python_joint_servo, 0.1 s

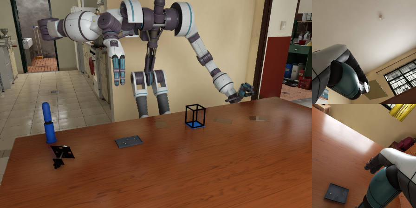R joints 66 80 -46 123 55 -70 53, 625 -422 294, 0 0 -100, 99 -16 0, 119, tips 21 -13 152, 30 130 154, 6 130 155. L joints -14 42 5 77 33 80 17, 400 604 47, 99 -11 0, 0 0 -100, 0, tips 21 -49 153, 25 -65 155, 9 -55 79. Torso joints 499. Base. Camera 1623 -660 522, -87 36 -33, 38 92 0
right.servo_j([1.158, 1.398, -0.807, 2.144, 0.968, -1.226, 0.931])
right.gripper.move(0.119)
right.move_thumb(0.021, -0.013, 0.152)
right.move_index(0.030, 0.130, 0.154)
right.move_middle(0.006, 0.130, 0.155)
left.servo_j([-0.249, 0.724, 0.089, 1.342, 0.571, 1.391, 0.302])
left.gripper.move(0.000)
left.move_thumb(0.021, -0.049, 0.153)
left.move_index(0.025, -0.065, 0.155)
left.move_middle(0.009, -0.055, 0.079)
torso.move(0.499)
base.move(0.000, 0.000, 0.000)

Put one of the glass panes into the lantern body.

right.servo_j([1.158, 1.399, -0.807, 2.145, 0.968, -1.225, 0.931])
left.servo_j([-0.283, 0.751, 0.096, 1.379, 0.568, 1.359, 0.301])
left.move_thumb(0.025, -0.062, 0.148)
left.move_index(0.027, -0.051, 0.150)
left.move_middle(0.009, -0.055, 0.078)
